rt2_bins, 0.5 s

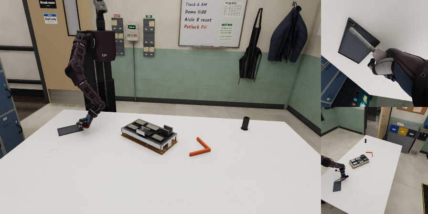R 402 -401 61, -21 -98 -7, 15 4 -99, 0, tips 30 53 87, 16 29 60, 5 28 60, -7 24 56, -18 24 54. Base. Camera 1539 -703 671, -68 61 -41, 66 75 2

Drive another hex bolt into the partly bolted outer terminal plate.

0 131 127 122 159 124 136 255 128 128 128 128 128 128 128 128 128 128 128 128 128 128 128 128 128 128
